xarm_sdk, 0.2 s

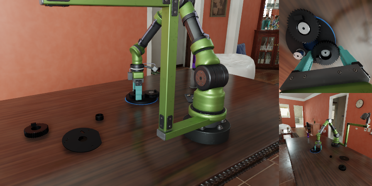R 403 47 801, 0 1 -100, -92 40 0, 83. Camera -494 604 1175, 80 -51 -33, -54 -84 0
arm.set_servo_cartesian([403.4, 47.2, 801.5, 179.8, 0.4, -113.3])
arm.set_gripper_position(754)

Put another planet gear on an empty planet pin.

arm.set_servo_cartesian([403.4, 47.2, 798.5, 179.8, 0.3, -113.3])
arm.set_gripper_position(664)
